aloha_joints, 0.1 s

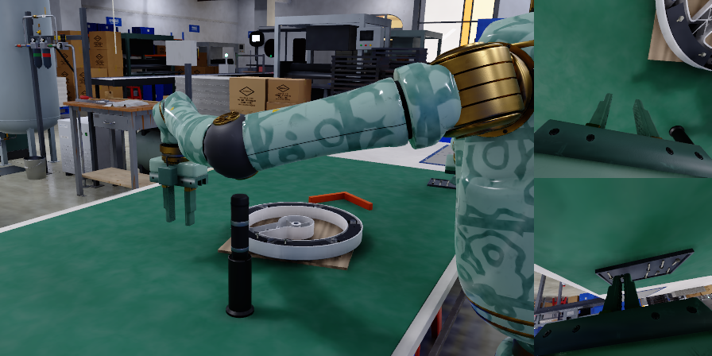R joints 68 75 -88 81 52 -68 -58, 486 -673 26, 28 -65 -71, 92 39 1, 6. L joints 79 38 -62 64 108 -117 -9, 612 340 97, -1 1 -100, -93 -36 1, 38. Torso joints 260. Base. Camera -174 830 417, 71 -66 -25, -68 -73 1
[1.383, 0.672, -1.090, 1.120, 1.883, -2.035, -0.160, 0.34, 1.192, 1.317, -1.532, 1.414, 0.901, -1.190, -1.015, 0.06, 0.260, 0.000, 0.000, 0.000]

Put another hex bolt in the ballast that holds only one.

[1.382, 0.672, -1.090, 1.119, 1.883, -2.035, -0.161, 0.34, 1.226, 1.353, -1.504, 1.502, 0.984, -1.284, -1.019, 0.00, 0.260, 0.000, 0.000, 0.000]
